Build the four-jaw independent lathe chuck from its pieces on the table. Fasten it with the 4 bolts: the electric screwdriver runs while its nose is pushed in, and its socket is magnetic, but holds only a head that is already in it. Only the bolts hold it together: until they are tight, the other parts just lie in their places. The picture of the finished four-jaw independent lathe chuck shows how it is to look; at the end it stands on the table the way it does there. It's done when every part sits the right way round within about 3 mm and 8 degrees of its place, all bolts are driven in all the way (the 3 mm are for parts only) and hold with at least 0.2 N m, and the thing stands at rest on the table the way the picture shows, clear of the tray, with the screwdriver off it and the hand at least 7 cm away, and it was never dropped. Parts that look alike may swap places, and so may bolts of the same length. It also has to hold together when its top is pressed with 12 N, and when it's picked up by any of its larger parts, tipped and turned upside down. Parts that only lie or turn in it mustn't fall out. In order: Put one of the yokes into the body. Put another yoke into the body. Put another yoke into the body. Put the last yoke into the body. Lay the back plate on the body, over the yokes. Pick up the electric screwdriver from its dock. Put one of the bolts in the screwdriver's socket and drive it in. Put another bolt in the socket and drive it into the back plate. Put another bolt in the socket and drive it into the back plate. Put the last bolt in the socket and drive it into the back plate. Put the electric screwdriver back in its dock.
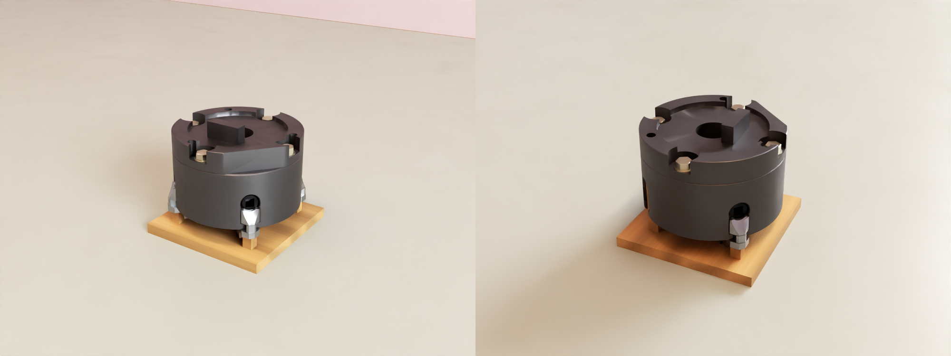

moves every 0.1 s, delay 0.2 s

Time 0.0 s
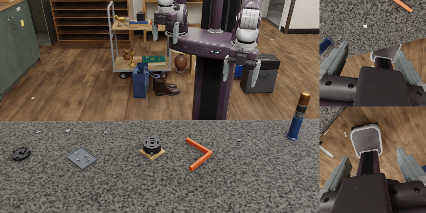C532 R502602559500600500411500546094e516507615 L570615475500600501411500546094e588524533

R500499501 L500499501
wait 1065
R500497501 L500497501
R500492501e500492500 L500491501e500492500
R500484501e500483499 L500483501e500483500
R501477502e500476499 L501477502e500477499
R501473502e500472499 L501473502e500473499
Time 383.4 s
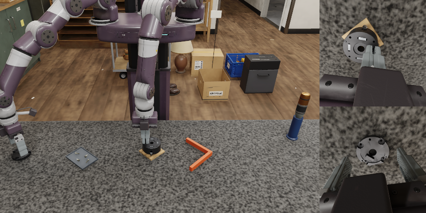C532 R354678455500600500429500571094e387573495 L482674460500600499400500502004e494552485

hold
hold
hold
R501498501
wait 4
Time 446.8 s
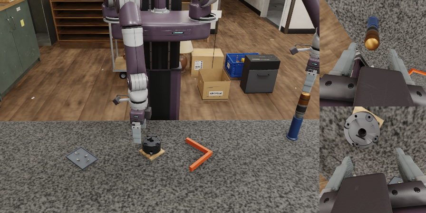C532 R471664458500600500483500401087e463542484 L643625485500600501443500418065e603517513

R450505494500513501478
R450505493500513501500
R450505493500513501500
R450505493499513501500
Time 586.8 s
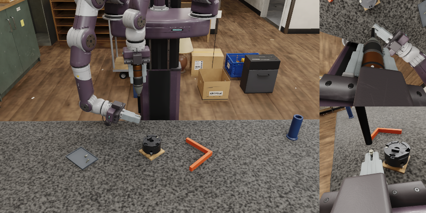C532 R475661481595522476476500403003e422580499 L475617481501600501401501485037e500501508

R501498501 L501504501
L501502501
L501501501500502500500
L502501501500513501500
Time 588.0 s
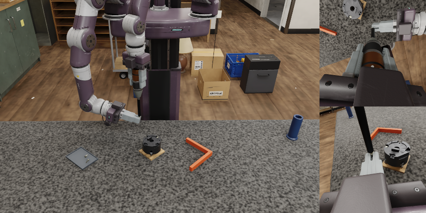C532 R475661481595522476476500403003e422580499 L474620481501600501424500564037e499504507

L501500502500534500500
L500499502500534500500
L501500502500534500500
L501500501500534500500
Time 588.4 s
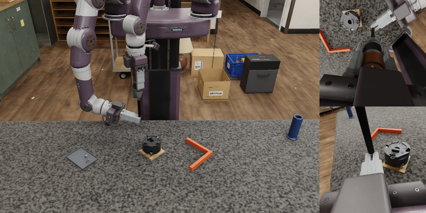C532 R475661481595522476476500403003e422580499 L474621481501600500467500594037e499504507

L501500501500532500500
L501499501500521500500
hold
hold
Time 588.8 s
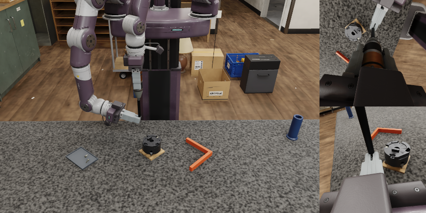C532 R475661481595522476476500403002e422580499 L474621481501600500510500600037e499504507

hold
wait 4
L501498501
L501496501
hold
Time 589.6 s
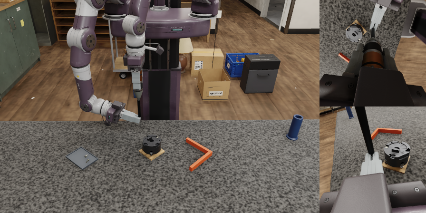C532 R475661481595521476476500403002e422580499 L474621481501600500511500599037e499504507

hold
hold
hold
hold
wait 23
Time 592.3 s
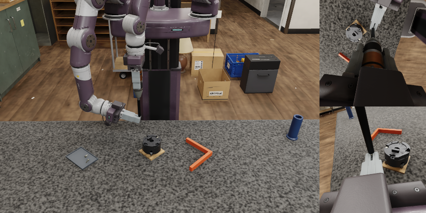C532 R475661481595521476476500403002e422580499 L474620481501600500510500599037e499504507

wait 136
R501500501500500500514
R501500501500500500511
hold
hold
R500499501
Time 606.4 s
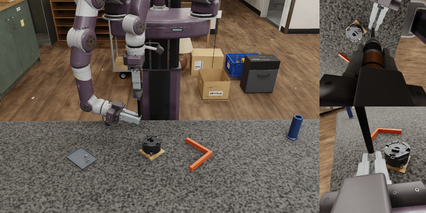C532 R475661481595521476476500403013e422580499 L474620481501600500511500599037e499504507

R498498501 L502498501
R494497500499501501500 L503498500
R489497496498504502500 L504499499
R484497488496507503500 L504499497
R479498477492509507500 L505499492
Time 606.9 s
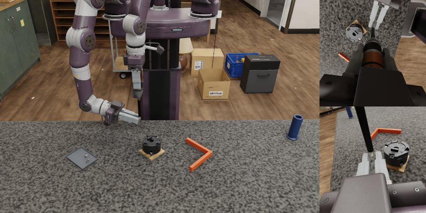C532 R473660481594522475474499403013e419579500 L475620480501600500511500599037e499504507

R474499467487512513513 L506500487
R467500457482514519500 L508501483
R462501451480515526500 L508502478
R457503449479515534500 L508503475
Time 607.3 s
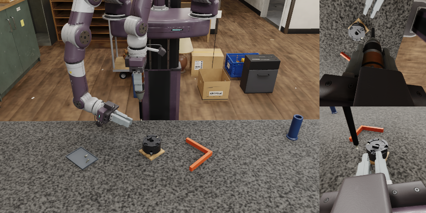C532 R462660469585529457461480410026e416574500 L477621476501600501511499599037e501505504

R452504451481514539500 L507504473
R448504457486512543500 L506504474
R446504464491510544500 L506505477
R445504474497508543500 L505506481
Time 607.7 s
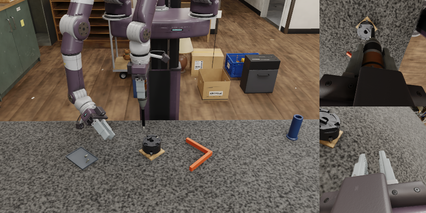C532 R442662446553548431467436430026e419565499 L480624464501600501511499599037e504511497

R446503483503506542500 L504506486
R450503492508504539500 L503506491
R456503499512502535500 L502505495
R464503506517501530500 L501503498
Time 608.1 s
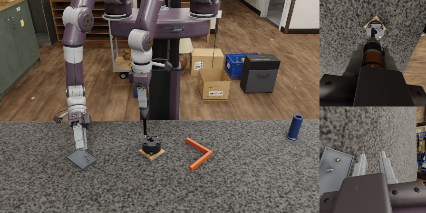C532 R418664436509567426507426434026e423559499 L482627456501600501510499599037e505516493

R473503510520499524500 L501501501
R483503513521497518500 L501499501
R496503512521494511500
R511503508519490503500
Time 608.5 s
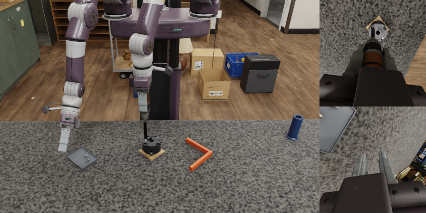C532 R403666438480581444534452419026e428557500 L482629455501600500510500599037e505518492

R520503504517488498500
R526502501514486495500
R529501500512485493500
R530502500512485492500e505501490 L501498502
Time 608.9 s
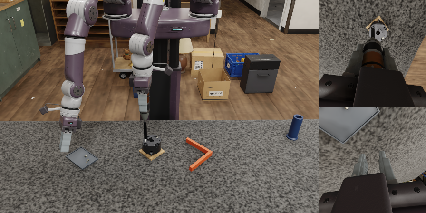C532 R408668440484592465549476416026e428552489 L482629455501600500510500599037e505518492

R528502501512485492500
R522502505513486494500
R517503506513487497500
R509507507512489499500
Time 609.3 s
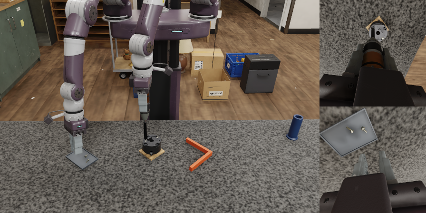C532 R420669440500598480565485425026e430553485 L482629455501600500510500599037e505518493

R502509506510492501500
R499511505507495503500
R498512503504496503500
R499512501
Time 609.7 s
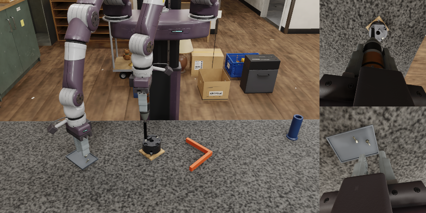C532 R423673442502600498575496434026e431559482 L482630455501600500510500599037e505518493

R500511500500499501500
R500509500
R501506501
R501502501
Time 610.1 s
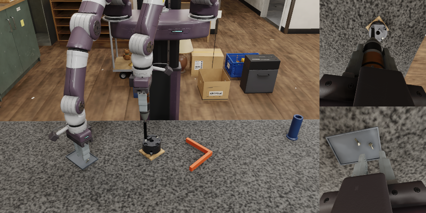C532 R422679442500600501577500436026e432565482 L482629455501600500510500599037e505518493

hold
hold
hold
hold
hold
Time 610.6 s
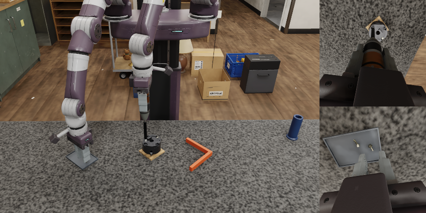C532 R422680442500600500577500436026e432566483 L482630455501600500510500599037e505518493

hold
hold
hold
hold
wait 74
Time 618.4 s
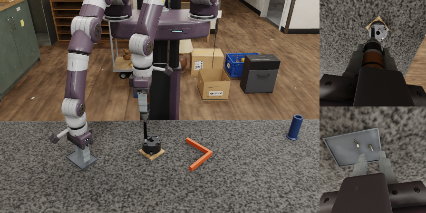C532 R422680442500600500577500436026e432566483 L482630455501600500510500599037e505518493

hold
hold
hold
hold
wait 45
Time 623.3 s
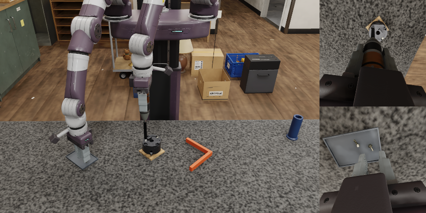C532 R422680442500600500577500436026e432566483 L482630455501600500510500599037e505518493

hold
hold
hold
hold
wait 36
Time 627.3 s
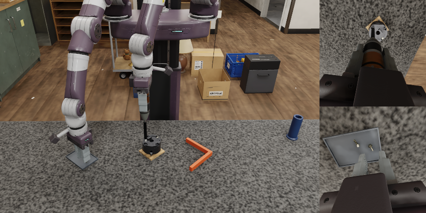C532 R422680442500600500577500436026e432566483 L482630455501600500510500599037e505518493

hold
hold
hold
hold
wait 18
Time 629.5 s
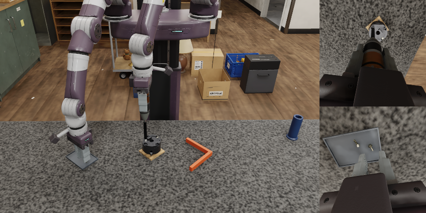C532 R422680442500600500577500436026e432566483 L482630455501600500510500599037e505518493

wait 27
R501499501500500500484 L501498501
R501500501 L501500501
R500501501 L501504501
R500504502 L501506501
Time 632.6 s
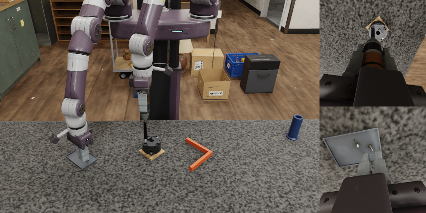C532 R422680442500600500577500436010e432566483 L482630455501600500510500599037e505518493

R501506502 L500506501
R501507502 L500504501
R501508502 L501503501
R501507501499499500500
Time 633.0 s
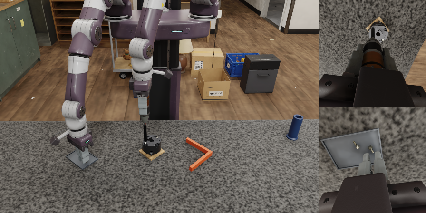C532 R422683443500600500577500436010e432570483 L481633455501600500510500599037e504521492

R501505502 L501500501
R500503501
R500501500 L502499501
R501500501
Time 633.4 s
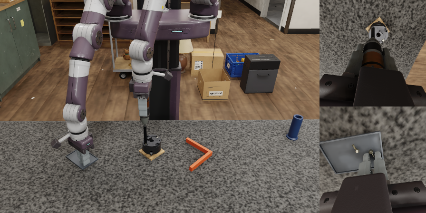C532 R422686443500600500578499437010e432573484 L482634455501600500510500599037e504522492

L501499502
L500499502
hold
hold
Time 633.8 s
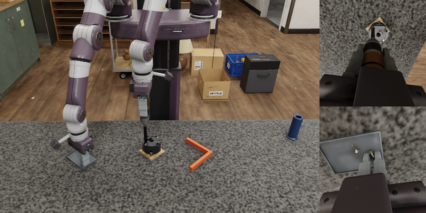C532 R422686442500600500578499437010e432573484 L482635455501600500510500599037e504522492

hold
L501498501
R501499502500500500490 L501499501
hold
hold
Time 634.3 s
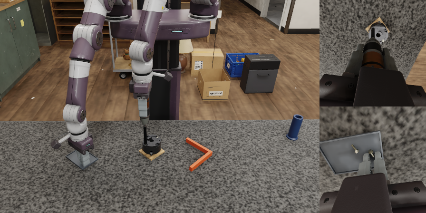C532 R422686443500600500578499437003e432573484 L482635455501600500510500599037e504523492

hold
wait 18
R501497501 L501499501
R501495501 L501502501
R500491501 L501503502
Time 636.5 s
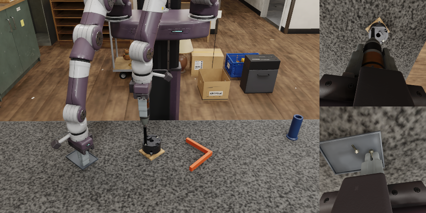C532 R422686443500600500578500437003e432573484 L482635455501600500510500599037e504523492

R500487503501501501500 L501503502
R497485504500503502500 L501503502
R493486503498504504500 L502505501
R489486501496506505500 L501505501
